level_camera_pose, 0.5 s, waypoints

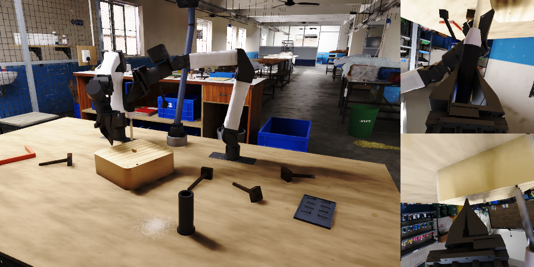R -338 363 1013, 44 68 -59, 80 1 61, 0. L -272 204 1075, -88 42 -23, 25 1 -97, 33. Camera 1220, 0 30 95, 100 -2 0
R415591503544568441580501561000 L432551519412542477525501403033

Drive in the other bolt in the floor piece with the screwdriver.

L432551519412542477525501403023
